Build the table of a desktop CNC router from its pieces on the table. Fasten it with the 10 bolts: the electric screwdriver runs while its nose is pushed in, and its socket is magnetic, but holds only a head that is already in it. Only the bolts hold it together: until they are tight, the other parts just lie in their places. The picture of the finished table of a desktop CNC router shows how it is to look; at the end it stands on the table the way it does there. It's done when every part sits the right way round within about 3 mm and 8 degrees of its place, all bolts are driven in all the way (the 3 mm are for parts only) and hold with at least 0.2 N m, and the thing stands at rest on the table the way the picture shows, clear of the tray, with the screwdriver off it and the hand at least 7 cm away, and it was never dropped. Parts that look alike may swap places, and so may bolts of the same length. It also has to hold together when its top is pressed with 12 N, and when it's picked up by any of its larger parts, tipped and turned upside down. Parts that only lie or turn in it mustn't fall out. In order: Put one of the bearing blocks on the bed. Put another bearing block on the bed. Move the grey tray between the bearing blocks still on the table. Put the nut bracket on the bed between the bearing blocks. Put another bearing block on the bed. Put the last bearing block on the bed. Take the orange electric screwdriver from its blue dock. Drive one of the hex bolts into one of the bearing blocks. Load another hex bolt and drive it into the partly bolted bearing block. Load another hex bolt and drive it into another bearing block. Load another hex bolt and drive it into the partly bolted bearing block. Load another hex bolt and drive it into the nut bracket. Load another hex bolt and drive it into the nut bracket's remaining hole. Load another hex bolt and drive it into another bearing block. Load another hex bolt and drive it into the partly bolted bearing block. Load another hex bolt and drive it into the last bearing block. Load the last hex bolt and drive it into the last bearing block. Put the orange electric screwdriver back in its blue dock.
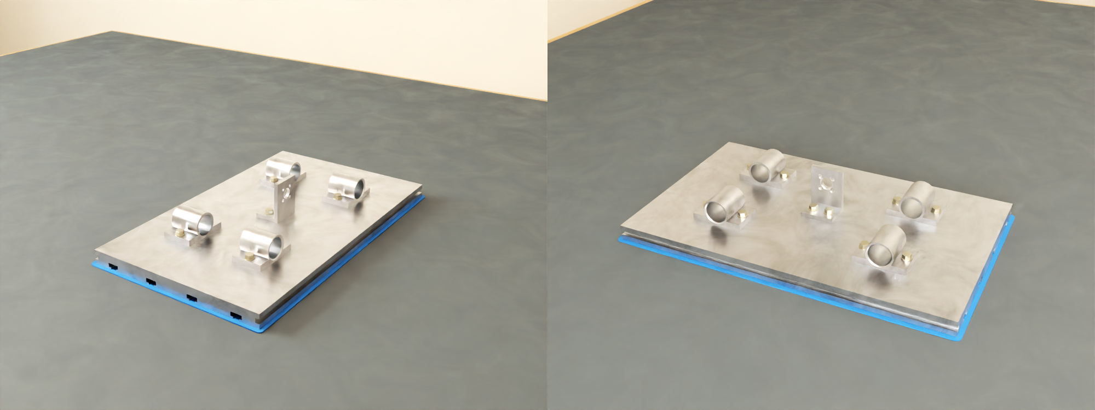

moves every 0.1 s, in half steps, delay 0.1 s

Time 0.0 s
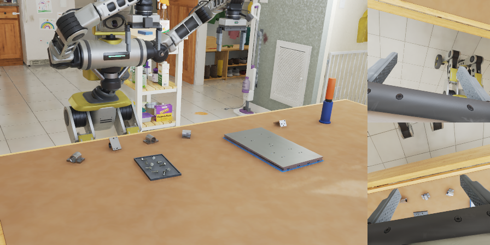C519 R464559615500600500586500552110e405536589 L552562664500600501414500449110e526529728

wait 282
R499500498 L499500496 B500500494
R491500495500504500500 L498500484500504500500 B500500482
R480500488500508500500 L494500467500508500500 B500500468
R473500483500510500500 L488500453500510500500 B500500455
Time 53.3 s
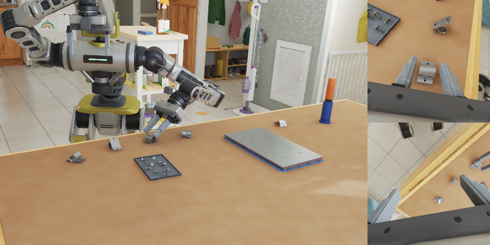C519 R422559581500600500600500502110e358536588 L476622561440562449435501576044e536611652

L492516493
L495512497500500500500
L499506498
hold
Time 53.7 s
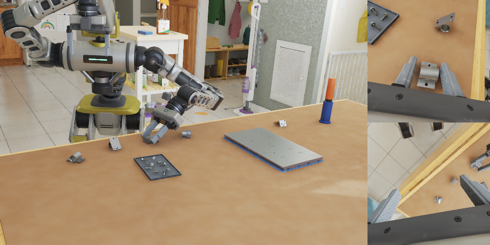C519 R422559581500600500600500502110e358536588 L474626559440561448435500576044e535613651

hold
L500500500500500500460
L500500500500500500460
L500500500500500500468
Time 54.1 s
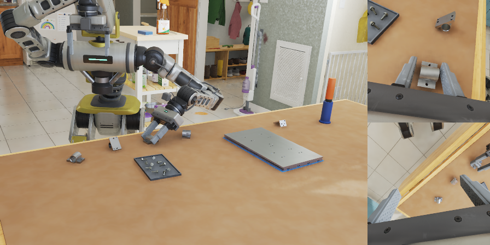C519 R422559581500600500600500502110e358536588 L474626559440561448435500576032e535613651

hold
hold
L500494500
L500488500
L500478500
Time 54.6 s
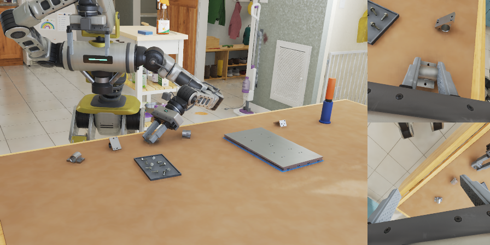C519 R422559581500600500600500502110e358536588 L474626559440561448435500576030e535613651

L500466500
L500466500
L500474500
L500486500
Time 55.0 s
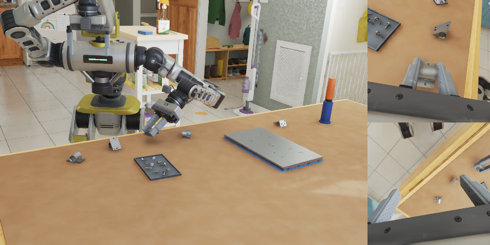C519 R422559581500600500600500502110e358536588 L474619559440561448435500576030e536611649

L500494500
hold
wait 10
L502500499
L513498497502496499500
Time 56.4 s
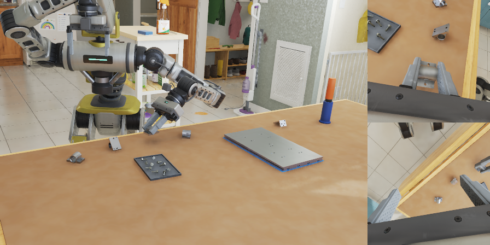C519 R422559581500600500600500502110e358536588 L474618559440561448435500576030e536610649

L527496496503490498500
L552498489505482496500
L575496481506472495500
L592496475509466495500
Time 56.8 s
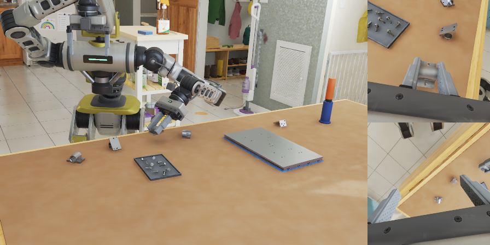C519 R422559581500600500600500502110e358536588 L481618558445563445429500571030e538608650

L604496473509462495500
L607494474506460495500
L607492474506460495500
L608492472505460496500
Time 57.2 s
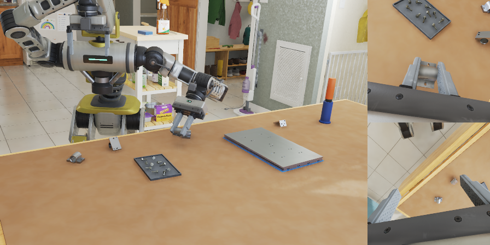C519 R422559581500600500600500502110e357536588 L502617552464568437412499548030e540604653

L608490472502460496500
L610490474502460496500
L610488474500458497500
L610492474498458497500
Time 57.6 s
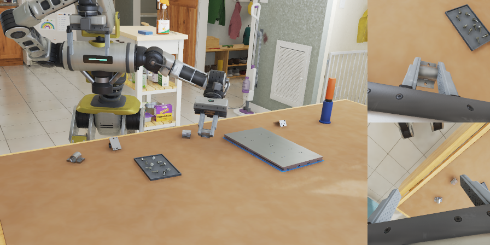C519 R422559581500600500600500502110e357536588 L526615546486571431402500520030e541600652

L610496474495460497500
L610498474495460497500
L608498475493460498500
L608500475490460497500
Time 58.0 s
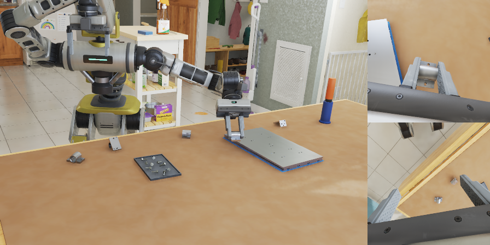C519 R422559581500600500600500502110e357536588 L551614541509569429401502489030e542597649

L607504474490460497500
L600512474490464497500
L587518477490468497500
L565524482492476496500
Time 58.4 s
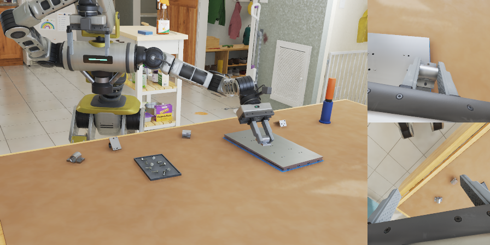C519 R422559581500600500600500502110e358536588 L574614536531564430408501461030e541597642

L542526489493484498500
L520522497496492498500
L504514499
L500508500
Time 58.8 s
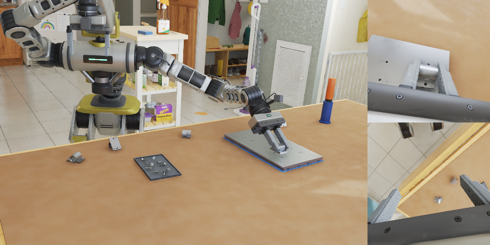C519 R422559581500600500600500502110e358536588 L585619533541561432414501449030e539601638

hold
hold
hold
hold
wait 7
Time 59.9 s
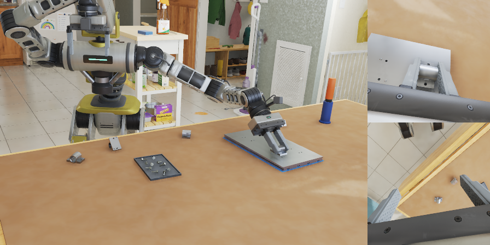C519 R422559581500600500600500502110e358536588 L585620533541560432414501449030e539601638

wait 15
L500504503
L498510504
L500512503
L498510501
L500508500
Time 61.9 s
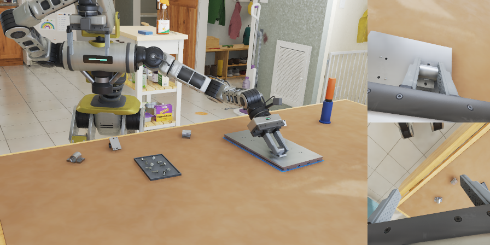C519 R422559581500600500600500502110e358536588 L585622534541560432414501449030e539602639

L500506500
L500506500501500502500
hold
hold
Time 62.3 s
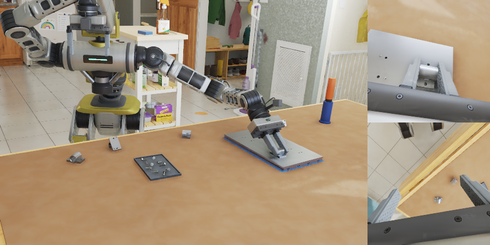C519 R422559581500600500600500502110e358536588 L585623534541561432414501449030e539602639

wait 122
L498504501500500500514
L498504501500500500511
hold
hold
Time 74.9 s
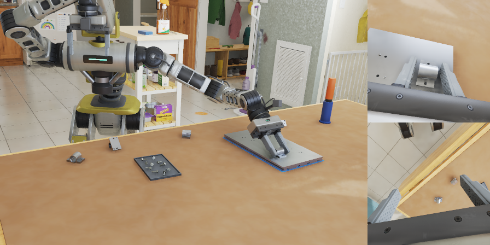C519 R422559581500600500600500502110e358536588 L584623534541561432414501449041e539602639

hold
L500492503
L495484507
L493472513
L487462518
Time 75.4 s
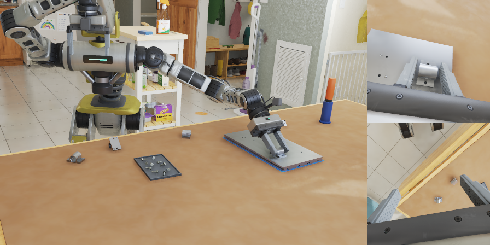C519 R422559581500600500600500502110e358536588 L584622535541561432414501448041e539601640

L472456517503502500500
L454456513507504499496
L435462508510506500500
L418472504514508502500
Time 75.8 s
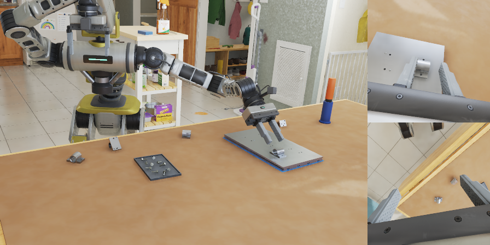C519 R422559581500600500600500502110e358536588 L578613538541562433414502450037e542597644

L408484497516510500500
L401490492517512499500
L396494488517512502500
L394496485517512502500
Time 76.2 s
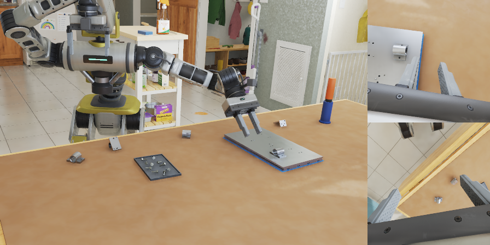C519 R422559581500600500600500502110e358536588 L558608538536569438410508457037e542595640

L394496485517514502500
L398494487517514502500
L398496487517512502500
L393498488515512503500
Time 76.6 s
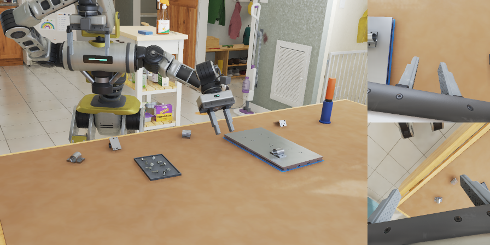C519 R422559581500600500600500502110e358536588 L535607535530577444406512467037e537599627

L392504486515514503500
L392506486515514503500
L394504485515514503500
L395502487515514503500e457488442
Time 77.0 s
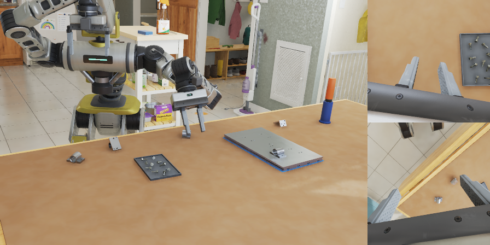C519 R422559581500600500600500502110e358536588 L512607532523584451403513478037e527601613

L398502487515514503500e467470449
L399504489514514504500e471460454
L396506486514516504500e467456455
L391506482514516504500e459454451
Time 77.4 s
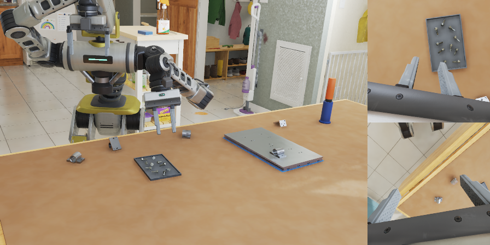C519 R422559581500600500600500502110e358536588 L489608529517590459401513489037e519596601

L391508482514516504500e449462452
L395508484512514506500
L398508484512514506500
L399512483512516506500
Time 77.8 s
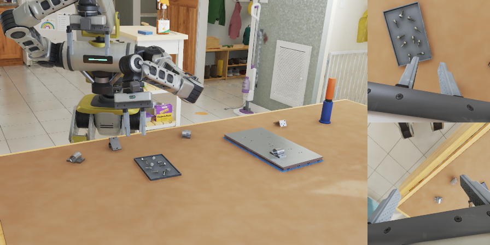C519 R422559581500600500600500502110e358536588 L466610525510594467401511502037e507588590

L399510486512516506500
L397510490512516506500
L397514490511516507500
L403518488511514507500
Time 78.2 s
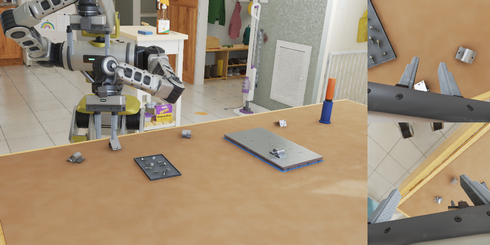C519 R422559581500600500600500502110e358536588 L443612522502597476401506514037e489586583

L422522486509512505500
L442522488505510503500
L465518492
L483514495500502503500
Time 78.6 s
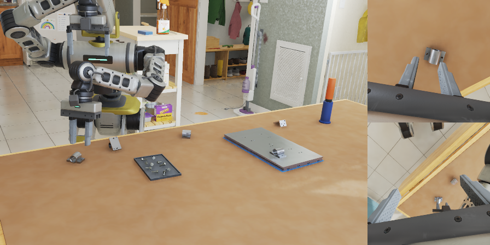C519 R422559581500600500600500502110e358536588 L426616520497598483403501524037e473584580

hold
L500502500500500500500
L500500500
hold
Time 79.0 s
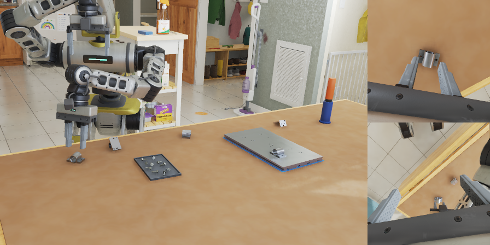C519 R422559581500600500600500502110e358536588 L423618519496598483403500525037e472585580

hold
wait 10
L500504500
L498508501
L500518500
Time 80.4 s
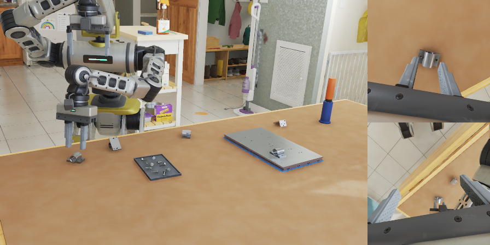C519 R422559581500600500600500502110e358536588 L423619519496598483403500525037e472585580

L502528499
L500532497
L499526498e503506500
L499518498
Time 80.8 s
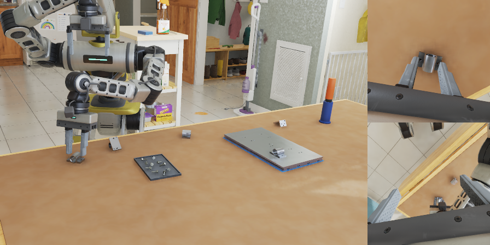C519 R422559581500600500600500502110e358536588 L423625519496598483403500525037e472588581

L500510497
L500506497
hold
L500500500
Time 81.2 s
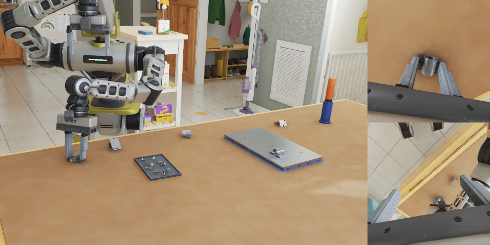C519 R422559581500600500600500502110e358536588 L423627518496598483403500525037e472588581

L500500500500500500463
hold
L500500500
hold
L500498500
L500490500
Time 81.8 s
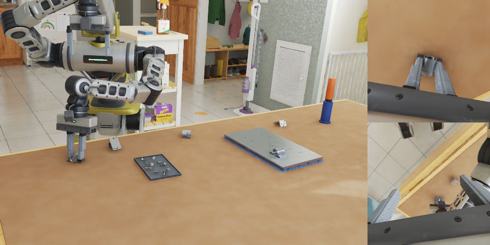C519 R422559581500600500600500502110e358536588 L423627518496598483403500525023e472588581

L500480500
L500468500
L503462500
L500470500
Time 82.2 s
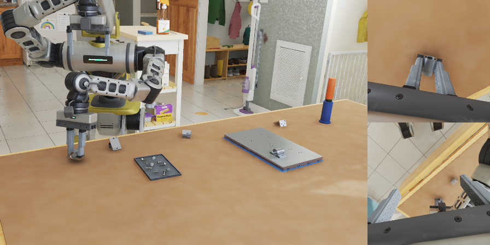C519 R422559581500600500600500502110e358536588 L423623518496598483403500525023e472586580

L500482500
hold
L500498500
hold
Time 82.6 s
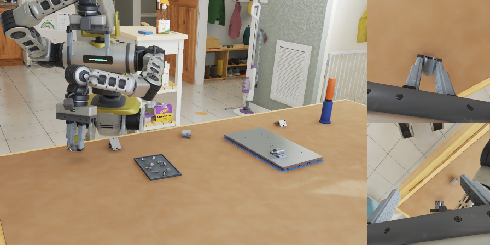C519 R422559581500600500600500502110e358536588 L423618518496598483403500525023e471584580

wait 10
L501500502
L512498506501496502500
L527498512501488502500
L552500520504478502500
L572502527507468502500
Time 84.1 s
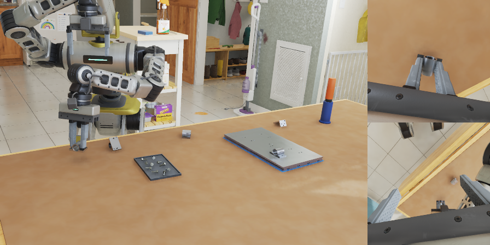C519 R422559581500600500600500502110e358536588 L426618520496598483402500521023e475585580

L591498530507462502500e578518514
L600494533507458502500e593500520
L603494536507458502500e601484527
L604496540507458502500e601472534
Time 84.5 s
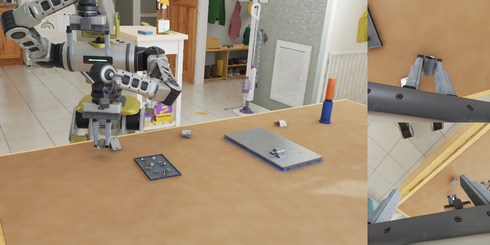C519 R422559581500600501600500502110e358537588 L445617526498599486400497493023e492588583

L602496541506456501500e596468541
L601492543506456501500e586474544
L599492541506456501500e577476549
L600492538506456501500
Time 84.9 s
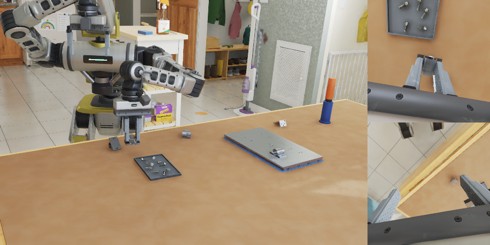C519 R422559581500600500600500502110e358537588 L467616535501599490408497461023e513583592

L601492537506456501500
L602496539504456499500
L602496539503456498500
L601498540503458498500e550490560
